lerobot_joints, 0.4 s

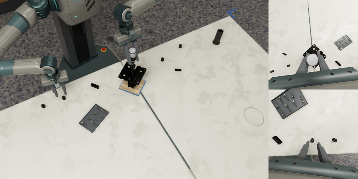R joints 76 71 -74 127 -92 95 -105, 457 -375 818, 0 0 -100, -32 -95 0, 36. L joints 110 18 -90 102 -91 88 -101, 620 -2 1003, 35 -3 -94, -10 -100 -1, 33. Torso joints 569. Base. Camera 1322 -527 2128, -42 32 -85, 59 81 1
{"right_j1.pos": 76.1, "right_j2.pos": 70.7, "right_j3.pos": -74.3, "right_j4.pos": 127.2, "right_j5.pos": -92.0, "right_j6.pos": 94.6, "right_j7.pos": -105.5, "right_grip.pos": 28, "left_j1.pos": 109.9, "left_j2.pos": 17.6, "left_j3.pos": -90.3, "left_j4.pos": 101.9, "left_j5.pos": -90.6, "left_j6.pos": 87.9, "left_j7.pos": -100.9, "left_grip.pos": 26, "t1.pos": 569.1, "forward.pos": 0.0, "left.pos": 0.0, "turn_left.pos": 0.0}

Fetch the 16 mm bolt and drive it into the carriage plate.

{"right_j1.pos": 76.2, "right_j2.pos": 70.6, "right_j3.pos": -74.3, "right_j4.pos": 127.1, "right_j5.pos": -91.9, "right_j6.pos": 94.7, "right_j7.pos": -105.5, "right_grip.pos": 28, "left_j1.pos": 109.5, "left_j2.pos": 17.7, "left_j3.pos": -90.5, "left_j4.pos": 101.9, "left_j5.pos": -90.8, "left_j6.pos": 87.6, "left_j7.pos": -100.8, "left_grip.pos": 14, "t1.pos": 568.9, "forward.pos": 0.0, "left.pos": 0.0, "turn_left.pos": 0.0}
